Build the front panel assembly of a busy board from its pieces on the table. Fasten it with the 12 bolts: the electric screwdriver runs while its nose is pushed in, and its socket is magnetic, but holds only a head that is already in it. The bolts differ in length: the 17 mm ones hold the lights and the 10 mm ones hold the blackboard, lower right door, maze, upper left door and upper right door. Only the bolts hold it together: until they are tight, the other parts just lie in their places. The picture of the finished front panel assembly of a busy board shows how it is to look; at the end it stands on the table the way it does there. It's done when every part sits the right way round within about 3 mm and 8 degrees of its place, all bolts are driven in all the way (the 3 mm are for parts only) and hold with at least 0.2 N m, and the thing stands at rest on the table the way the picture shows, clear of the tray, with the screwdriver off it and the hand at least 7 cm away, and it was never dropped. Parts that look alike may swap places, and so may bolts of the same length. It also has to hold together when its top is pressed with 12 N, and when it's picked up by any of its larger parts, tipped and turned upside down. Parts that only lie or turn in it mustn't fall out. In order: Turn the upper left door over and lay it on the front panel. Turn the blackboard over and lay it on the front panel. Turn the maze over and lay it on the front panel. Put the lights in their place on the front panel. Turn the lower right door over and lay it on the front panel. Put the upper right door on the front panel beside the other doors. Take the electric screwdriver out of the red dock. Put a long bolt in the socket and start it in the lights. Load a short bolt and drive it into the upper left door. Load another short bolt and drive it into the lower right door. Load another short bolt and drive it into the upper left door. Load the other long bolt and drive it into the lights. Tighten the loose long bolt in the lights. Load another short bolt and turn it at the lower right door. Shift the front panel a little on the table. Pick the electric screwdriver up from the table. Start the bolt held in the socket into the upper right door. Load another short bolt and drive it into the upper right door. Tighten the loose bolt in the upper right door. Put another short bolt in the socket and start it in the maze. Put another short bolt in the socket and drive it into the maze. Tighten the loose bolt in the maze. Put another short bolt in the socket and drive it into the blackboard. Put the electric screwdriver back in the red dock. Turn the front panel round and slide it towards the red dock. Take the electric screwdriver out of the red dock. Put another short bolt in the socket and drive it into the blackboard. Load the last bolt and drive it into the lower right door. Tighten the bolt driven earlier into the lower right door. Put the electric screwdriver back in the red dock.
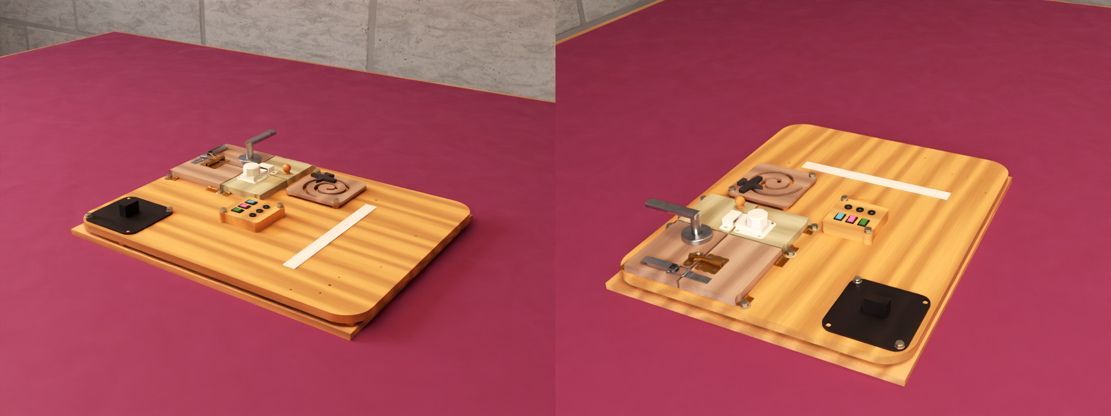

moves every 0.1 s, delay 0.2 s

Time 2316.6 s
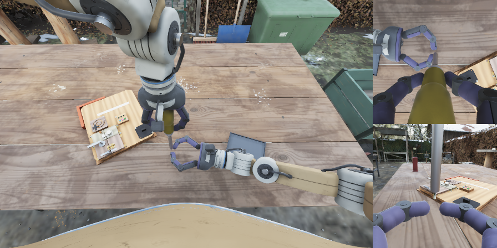C557 R485624303402500520520500598011t500486630i500513631e597595263 L486586303499600499400499496022t500519646i500480646e435499296 E500557

R517497497504498496500 L494494500500501500500
R527497498510496491500 L486496502500502500500
R534496500517494486500 L477499505500503500500
R538495502523490481500 L466504508500504500500
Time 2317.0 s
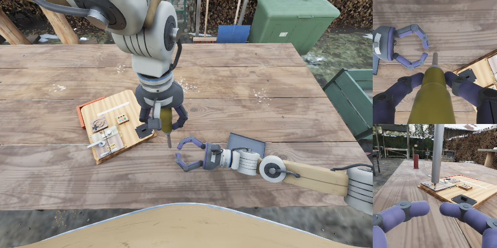C557 R490624303402502519519497598011t500486630i500513631e601593263 L485585303499600500400499497022t500519646i500480646e434499296 E500557

R538495504526487478500 L458508510500506500500e464504501
R539495505528484477500 L453510512500506500500
R539495505529482477500 L453510512501506500500
R539496505528481477500 L453511511501506500500
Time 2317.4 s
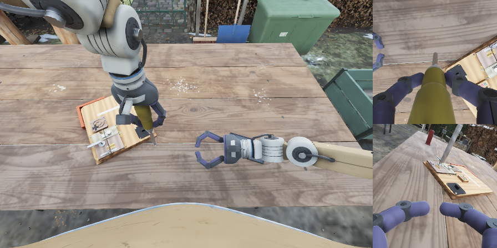C557 R508624304404527509497460592011t500486630i500513631e615578267 L469588308500600499400500504022t500519646i500480646e421500297 E500557

R539495504526479478500 L455511511500506500500e465508493
R539495504525477478500e508462513 L457511511500506500500
R539495504525475478500 L461512509500506500500
R538494504524474478500 L470515506501504500500
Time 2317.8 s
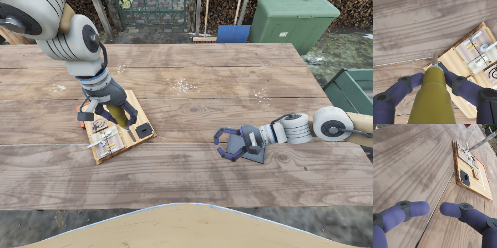C557 R523623305415552501462437567011t500486630i500513631e623562272 L452593313501600500401501512022t500519646i500480646e405503295 E500557

R539495504522473479500 L480518504501502501500
R539495504520471479500 L490518502
R538496504518470479500 L498516500500501500500
R538495504516469478500 L500512499
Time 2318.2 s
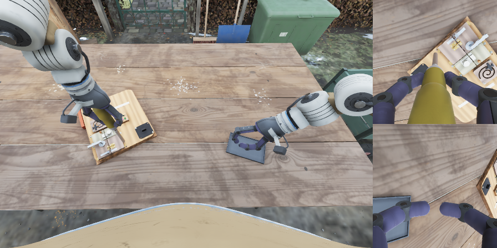C557 R541621307436577496425438522011t500486630i500513631e626548275 L439600316501600500402501519022t500519646i500480646e395508293 E500557

R539495504515468478500e489475515 L500507499
R538496504513467479500 L500502499
R537496504511467479500
R534497503509469480500 L499498498
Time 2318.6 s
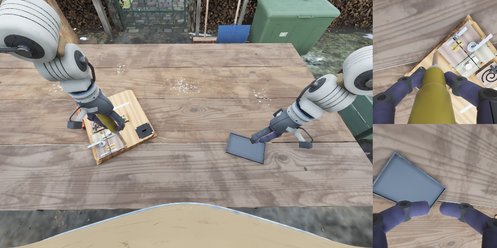C557 R561621309468594495412468465011t500486630i500513631e624539279 L439608317501600500402501520022t500519646i500480646e395513294 E500557

R529497502507474482500e487481512
R521497501504481487500
R513497501503488491500e491487507 L500498499
R506499500501494495500
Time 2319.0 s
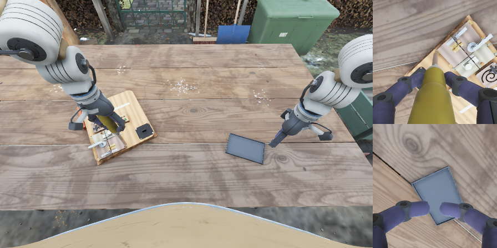C557 R575621311495600499430495429011t500486630i500513631e620533283 L438609317501600500402501520022t500519646i500480646e395514295 E500557

hold
hold
hold
hold
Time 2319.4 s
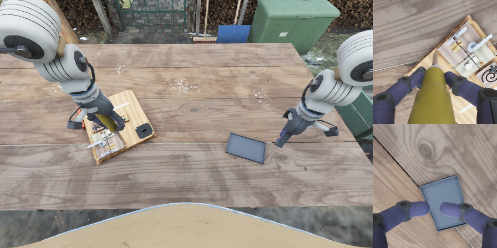C557 R578620311500600500435500424011t500486630i500513631e618528284 L438607317501600500402501520022t500519646i500480646e395513294 E500557

hold
hold
hold
hold
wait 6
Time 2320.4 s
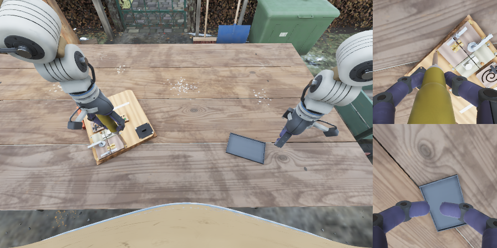C557 R577620311500600500435500424011t500486630i500513631e618528284 L438607317501600500402501520022t500519646i500480646e395513294 E500557

hold
hold
hold
hold
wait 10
